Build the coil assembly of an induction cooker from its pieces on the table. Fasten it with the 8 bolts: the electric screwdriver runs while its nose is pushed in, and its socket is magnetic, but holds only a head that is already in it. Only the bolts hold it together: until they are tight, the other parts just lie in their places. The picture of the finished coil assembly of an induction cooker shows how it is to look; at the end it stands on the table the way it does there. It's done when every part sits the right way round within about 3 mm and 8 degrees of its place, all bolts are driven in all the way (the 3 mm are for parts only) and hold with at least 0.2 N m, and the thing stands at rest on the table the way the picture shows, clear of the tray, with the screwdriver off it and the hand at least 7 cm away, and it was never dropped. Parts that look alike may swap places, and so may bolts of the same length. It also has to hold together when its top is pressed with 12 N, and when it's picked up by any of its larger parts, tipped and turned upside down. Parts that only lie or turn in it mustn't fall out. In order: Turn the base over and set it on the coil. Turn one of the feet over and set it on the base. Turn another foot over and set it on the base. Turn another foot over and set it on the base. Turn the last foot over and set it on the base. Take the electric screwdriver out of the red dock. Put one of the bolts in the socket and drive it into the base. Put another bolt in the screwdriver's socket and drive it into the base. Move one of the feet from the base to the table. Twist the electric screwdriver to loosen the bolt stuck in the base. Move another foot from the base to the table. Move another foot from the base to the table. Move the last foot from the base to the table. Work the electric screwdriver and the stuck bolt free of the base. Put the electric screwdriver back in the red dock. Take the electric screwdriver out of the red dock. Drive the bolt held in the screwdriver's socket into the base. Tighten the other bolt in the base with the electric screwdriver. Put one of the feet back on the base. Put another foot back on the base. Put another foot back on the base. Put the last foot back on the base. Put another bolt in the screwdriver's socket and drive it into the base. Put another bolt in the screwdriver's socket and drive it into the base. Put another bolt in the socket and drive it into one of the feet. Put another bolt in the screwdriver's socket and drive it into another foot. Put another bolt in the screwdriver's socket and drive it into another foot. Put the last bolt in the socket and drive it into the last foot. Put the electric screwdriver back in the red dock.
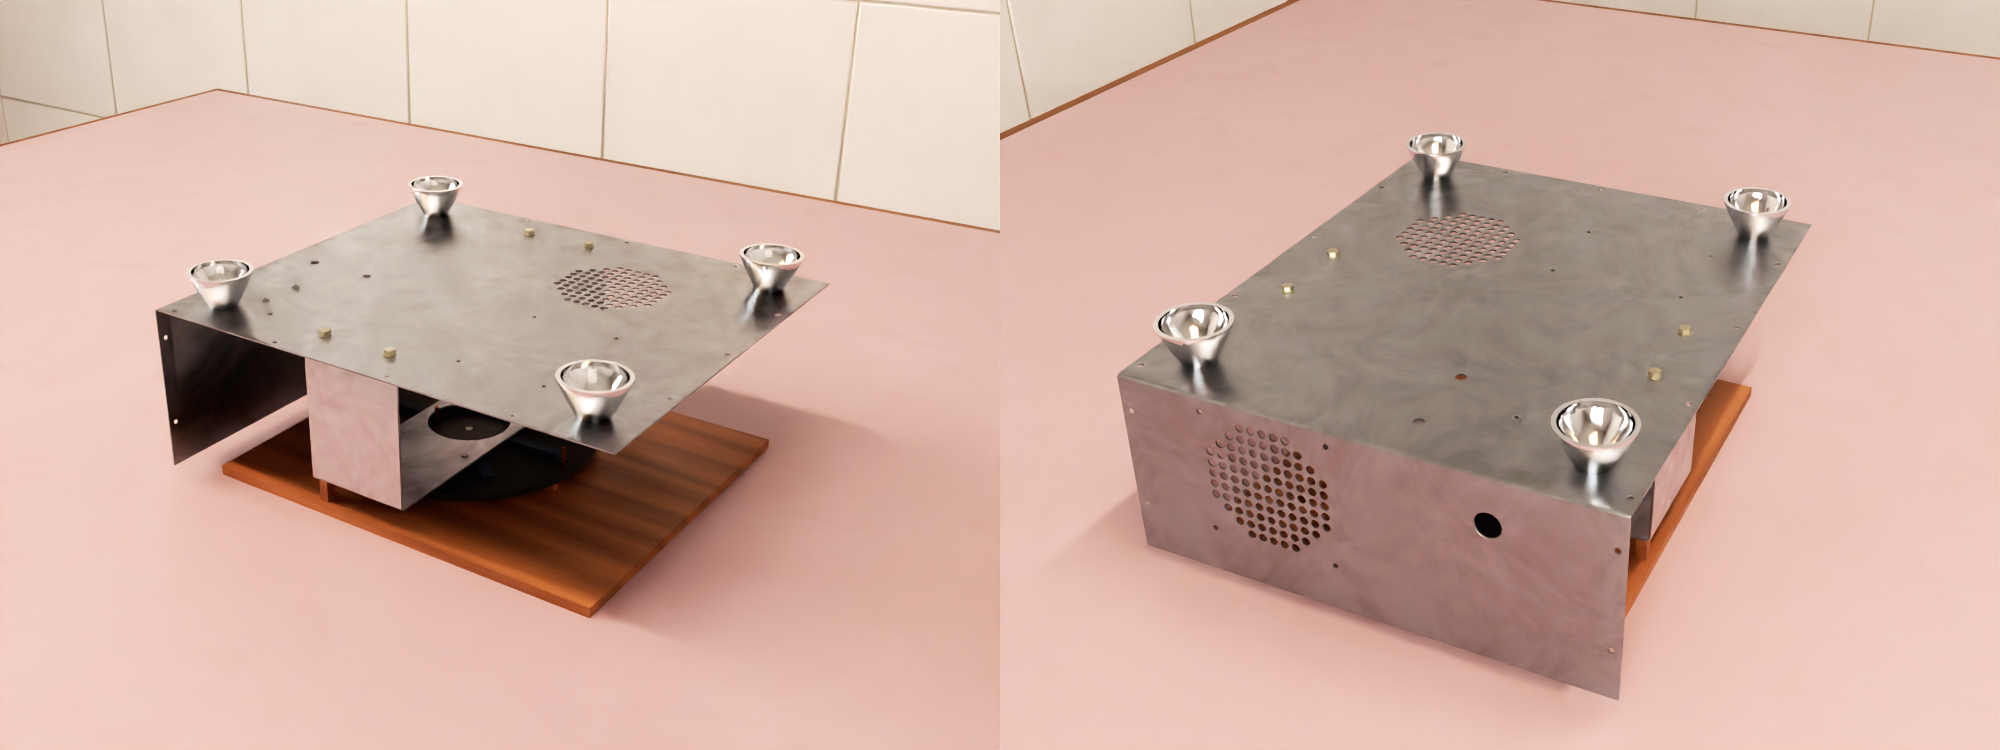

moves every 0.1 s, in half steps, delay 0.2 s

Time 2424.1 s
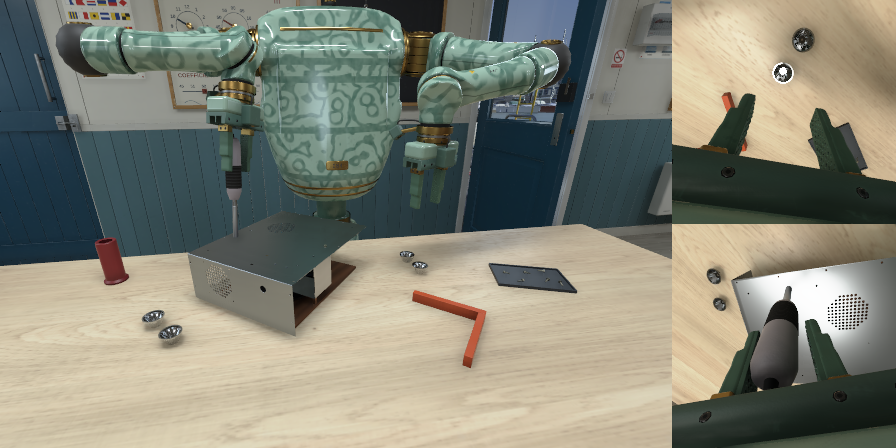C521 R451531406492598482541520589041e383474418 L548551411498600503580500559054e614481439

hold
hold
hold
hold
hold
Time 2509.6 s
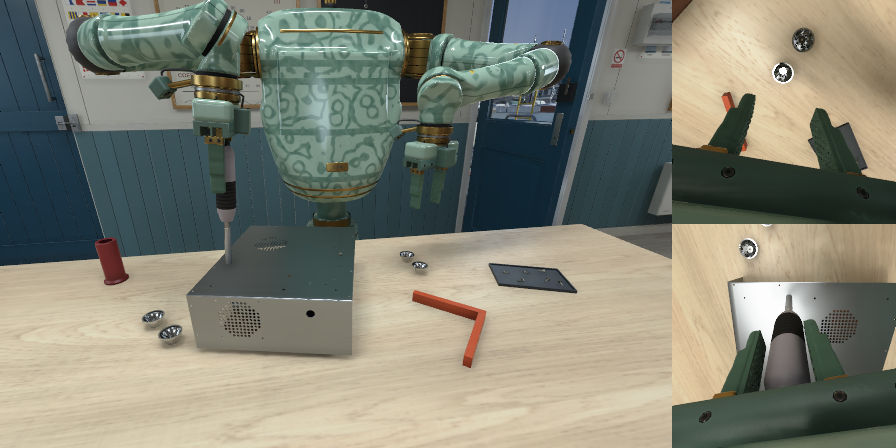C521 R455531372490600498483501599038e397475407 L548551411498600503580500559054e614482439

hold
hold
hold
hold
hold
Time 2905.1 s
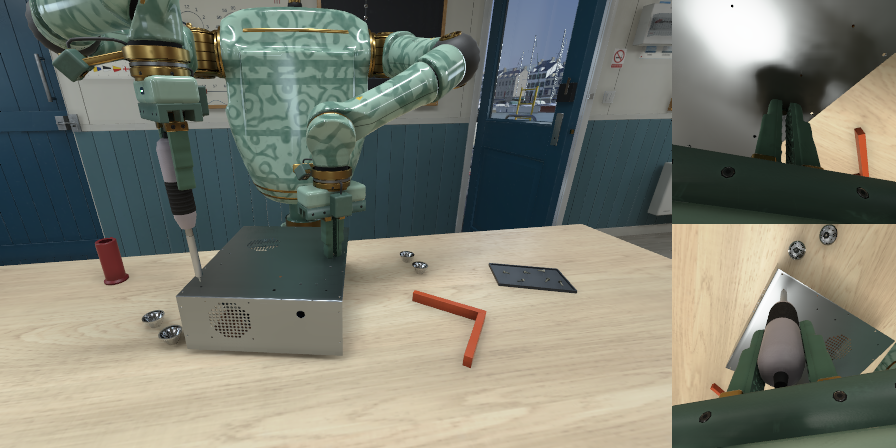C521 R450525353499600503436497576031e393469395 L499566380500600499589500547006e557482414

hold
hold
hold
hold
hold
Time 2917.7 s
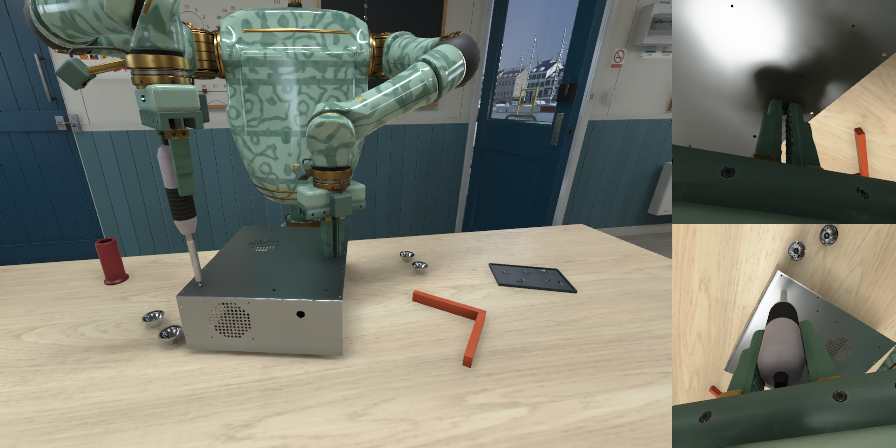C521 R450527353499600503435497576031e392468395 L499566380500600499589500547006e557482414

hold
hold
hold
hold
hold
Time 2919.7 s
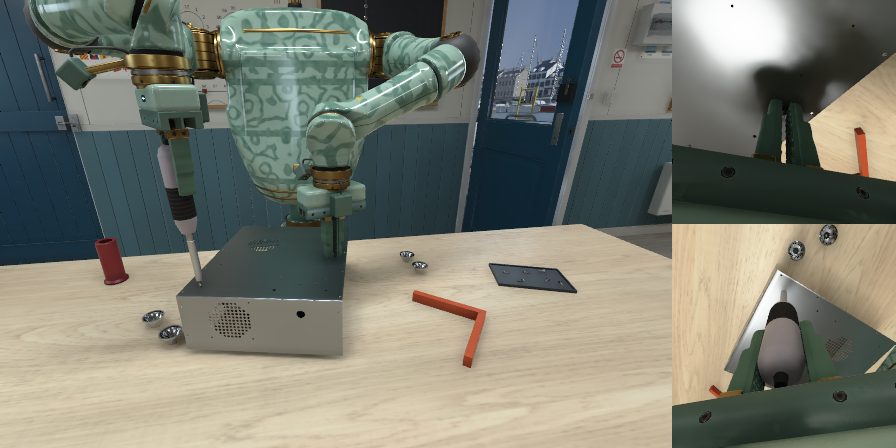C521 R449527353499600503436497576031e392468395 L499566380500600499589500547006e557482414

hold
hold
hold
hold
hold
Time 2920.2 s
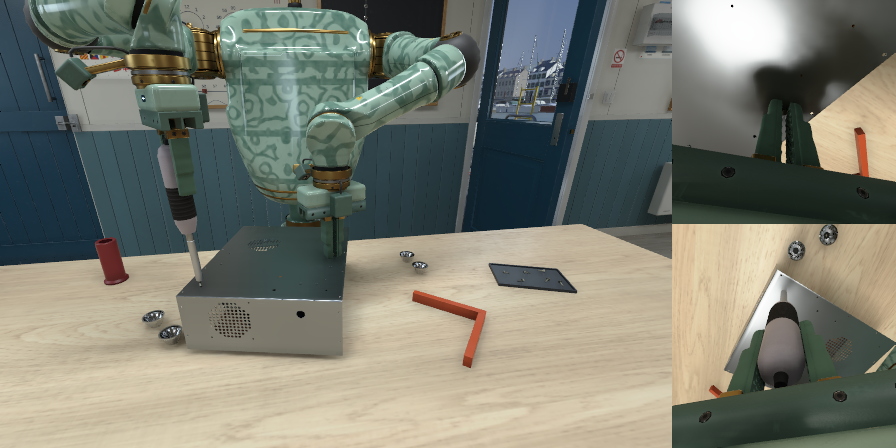C521 R449527353499600503436497576031e392468395 L499566380500600499589500547006e557482414

hold
hold
hold
hold
hold
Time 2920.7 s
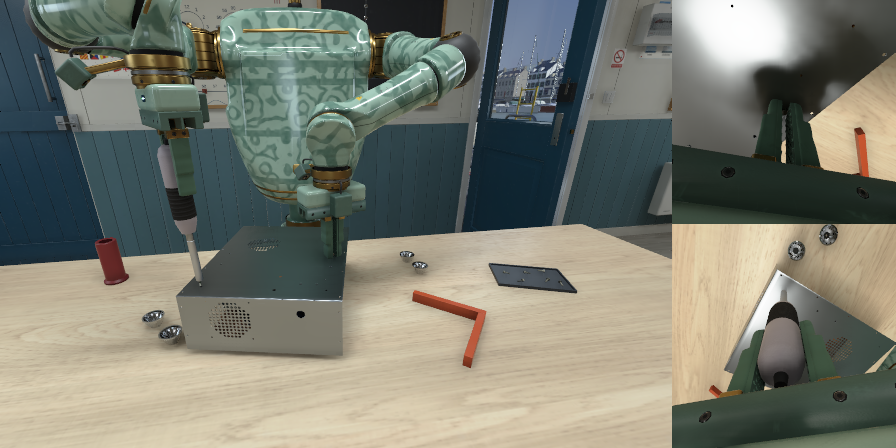C521 R449527353499600503436497576031e392468395 L499566380500600499589500547006e557482414

hold
hold
hold
hold
R500500500
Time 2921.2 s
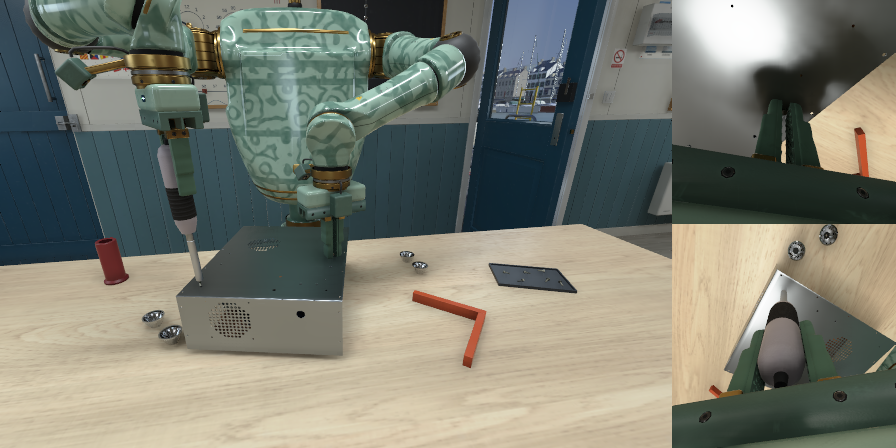C521 R449527353499600503436497576031e392468395 L499566380500600499589500547006e557482414

hold
R502500499
R502500499
R500500500
R500500500
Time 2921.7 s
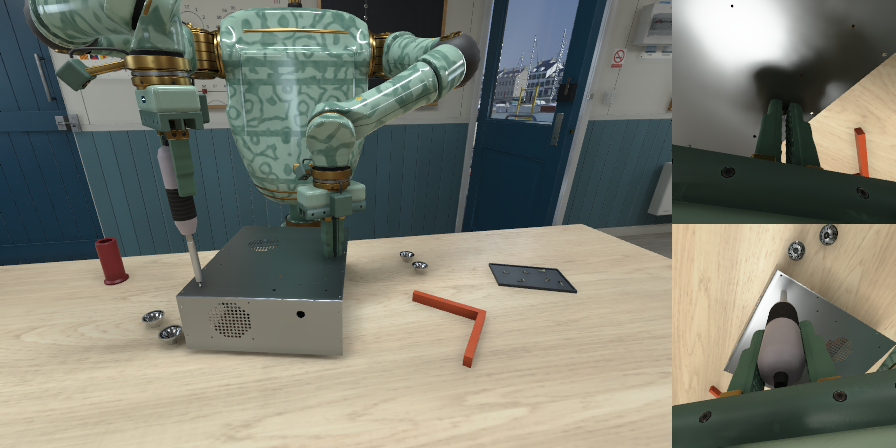C521 R450528353499600503436497576031e393468395 L499566380500600499589500547006e557482414

R500500500
R500500500
R500500500
R500500500
R500500500
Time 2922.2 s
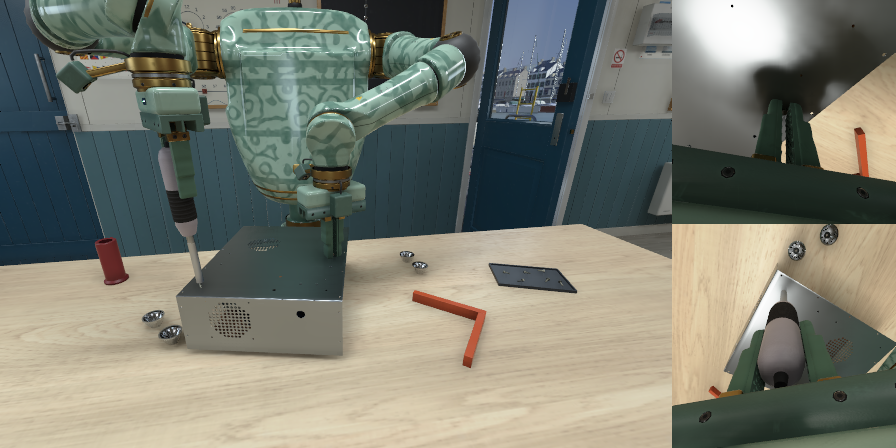C521 R450528353499600503436497576031e392468395 L499566380500600499589500547006e557482414

R500500500
R500500500
R500500500
hold
R500500500
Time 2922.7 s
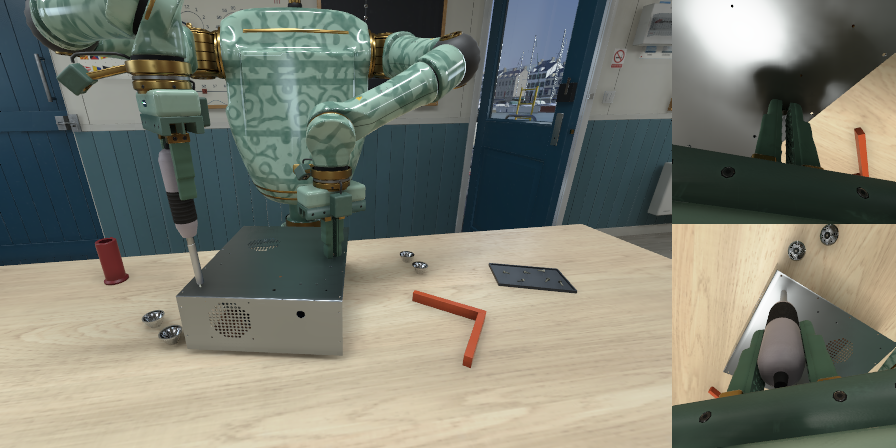C521 R450529353499600503436497576031e392469395 L499566380500600499589500547006e557482414

hold
R500498500 L500500500
hold
hold
hold
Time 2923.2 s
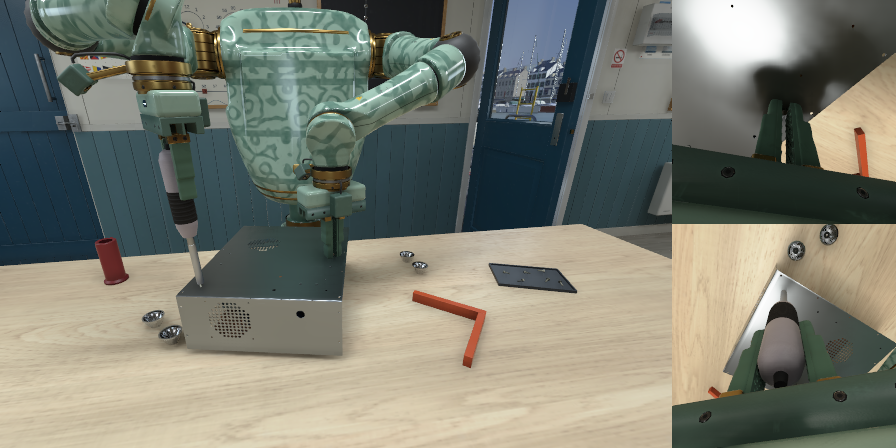C521 R449529353499600503436497576030e392469395 L499566380500600500589500546006e557482414

hold
hold
hold
hold
R500502500
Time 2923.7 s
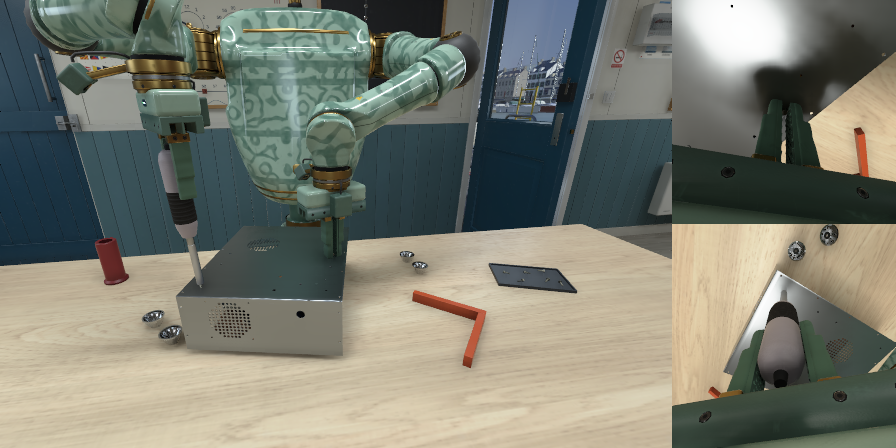C521 R450529353499600502436497576031e392468395 L499566380500600500589500546006e557482414

R500500500
hold
hold
hold
hold
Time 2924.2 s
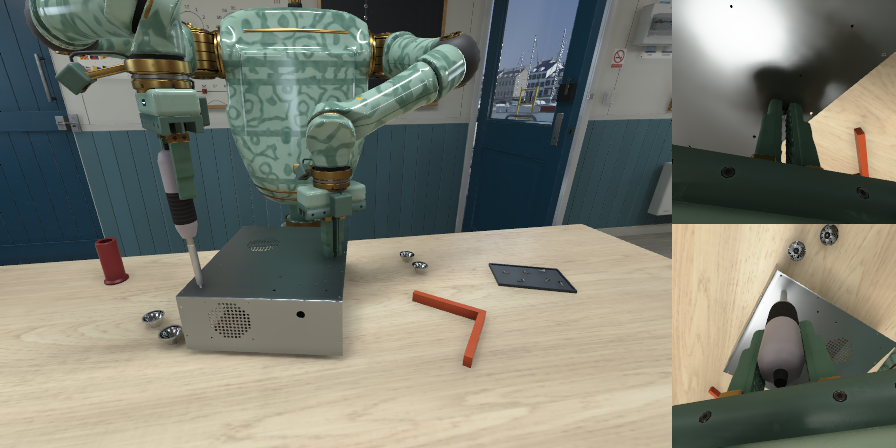C521 R449529353499600504436497576031e393468395 L499566380500600500589500546006e557482414

hold
hold
hold
hold
hold
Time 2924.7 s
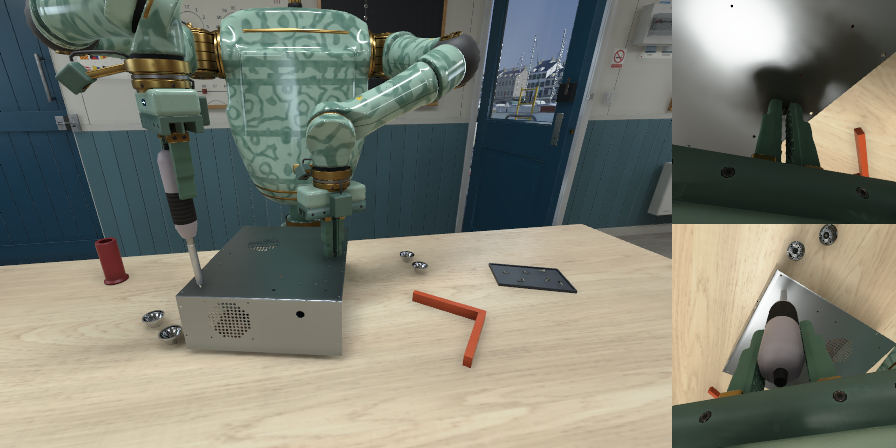C521 R449529353499600504436497576031e393468395 L499566380500600500589500546006e557482414

R500502500
hold
hold
hold
hold
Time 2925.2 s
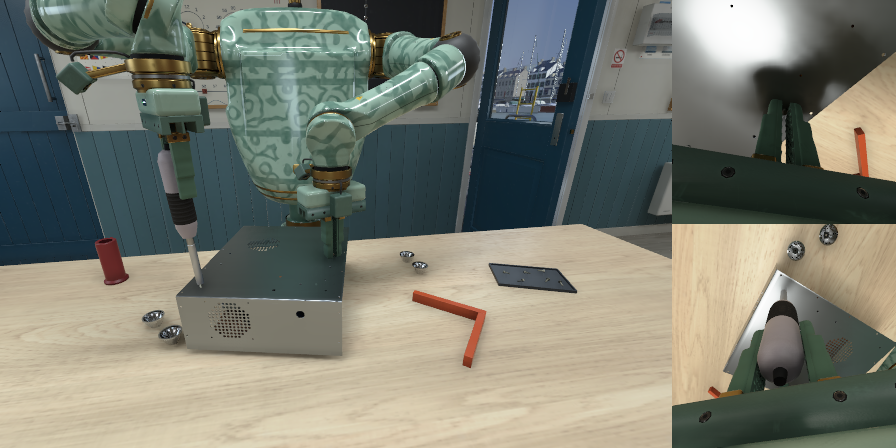C521 R450529353499600503436497576031e393468395 L499566380500600500589500546006e557482414

hold
hold
hold
hold
hold
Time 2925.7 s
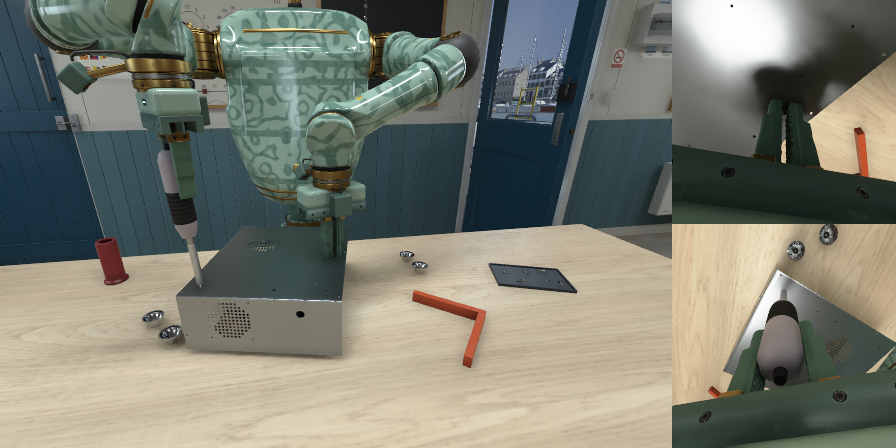C521 R450528353499600503436497576031e393468395 L499566380500600500589500546006e557482414

hold
hold
hold
hold
R500504500
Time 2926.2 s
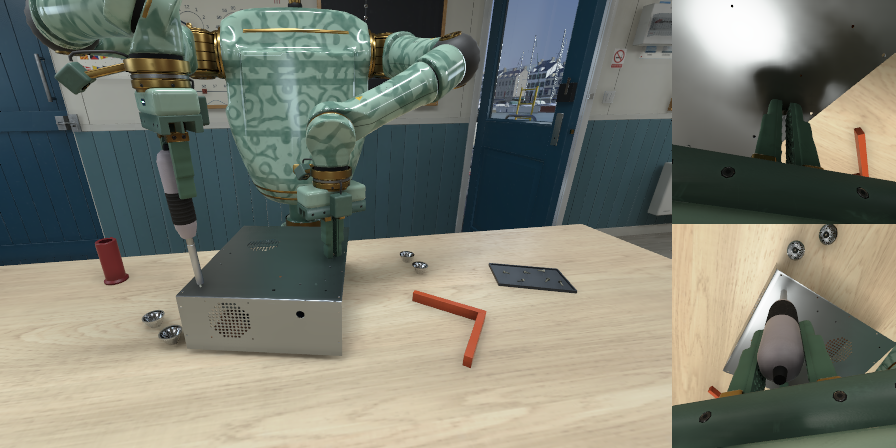C521 R450529353499600503436497576030e393468395 L499566380500600500589500546006e557482414

hold
hold
R500504500
R500506500
hold
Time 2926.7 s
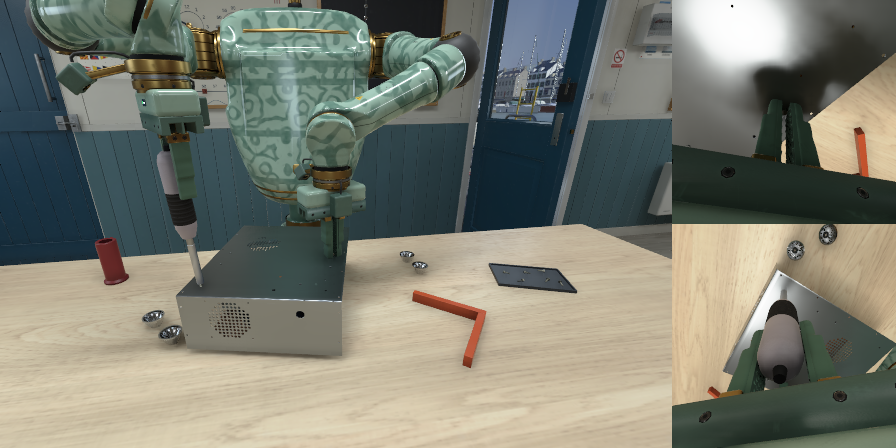C521 R450529353499600503436497576030e393468395 L499566380500600500589500546006e557482414

hold
hold
hold
hold
hold
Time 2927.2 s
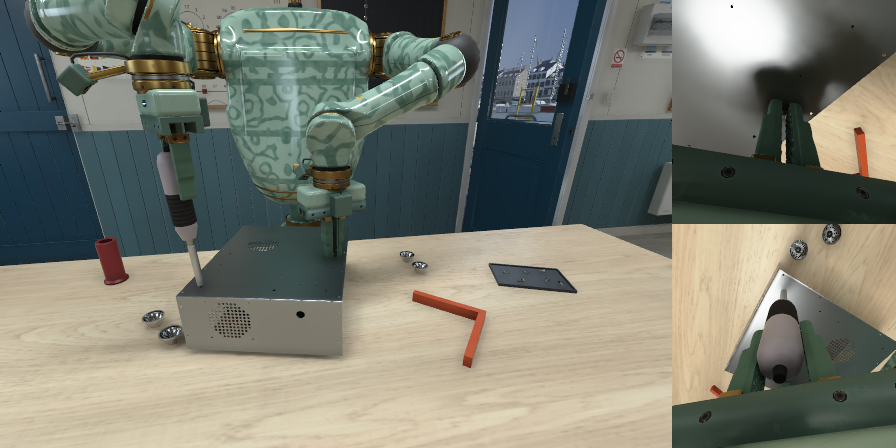C521 R449529353499600502435498576031e393468395 L499566380500600500589500546006e557482414

hold
hold
Re506480499
hold
hold
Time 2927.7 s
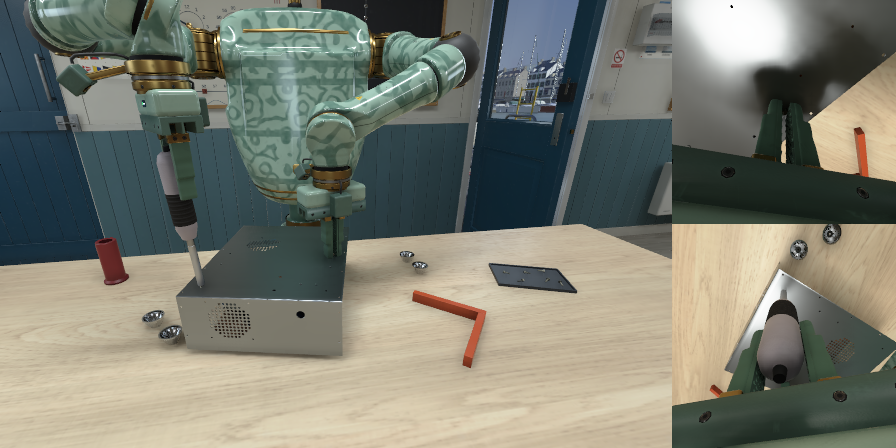C521 R450529353501600501435499576031e392467395 L499566380500600500589500546006e557482414

hold
hold
hold
hold
hold
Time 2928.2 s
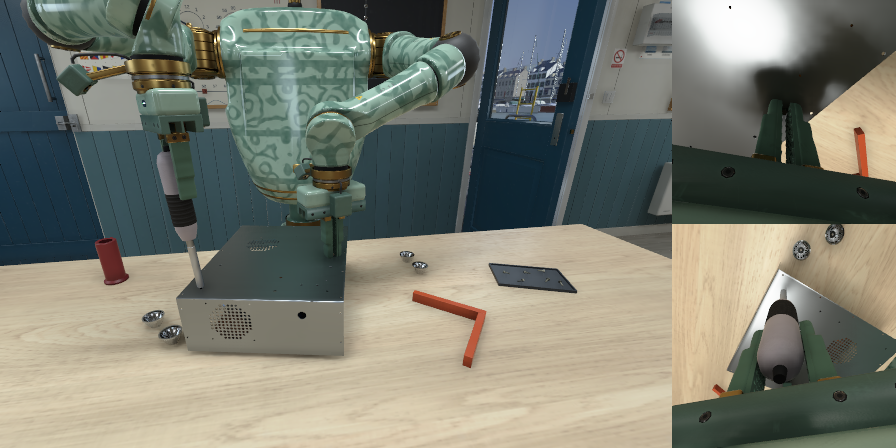C521 R450529353501600500436501576031e392466396 L499565380500600500589500547006e557482414

hold
hold
hold
hold
hold
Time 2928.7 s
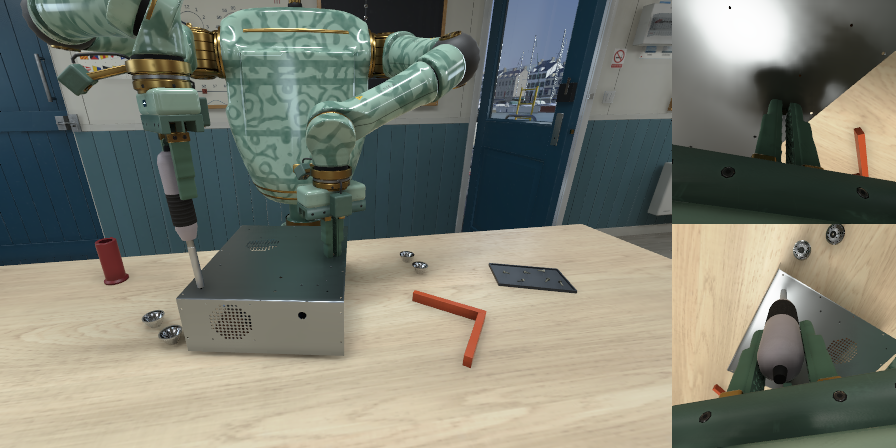C521 R450529353501600500436501576030e391466396 L499565380500600500589500547006e557482414

hold
hold
hold
hold
hold
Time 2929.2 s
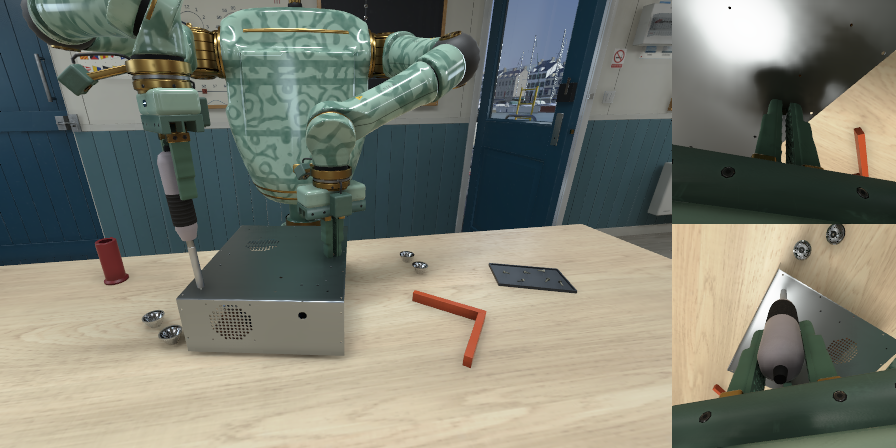C521 R450529353501600500436501576030e391466396 L499565380500600500589500546006e557482414

hold
hold
hold
hold
hold
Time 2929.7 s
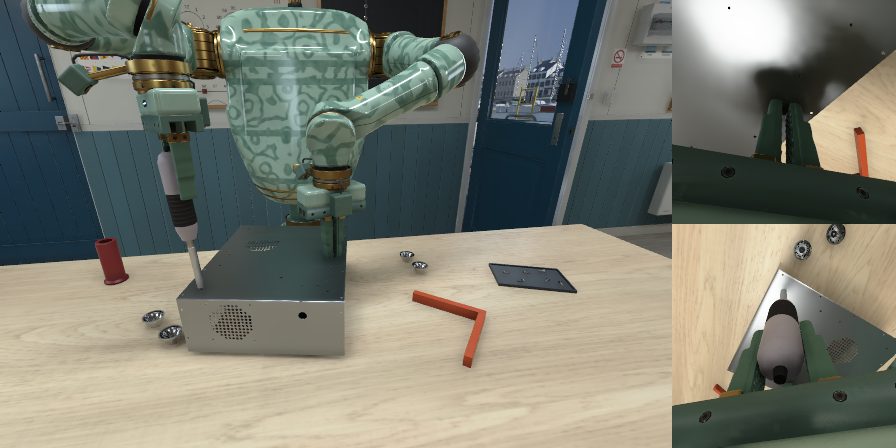C521 R450529353501600500436500576030e391466396 L499565380500600500589500546006e557482414

hold
hold
hold
hold
hold
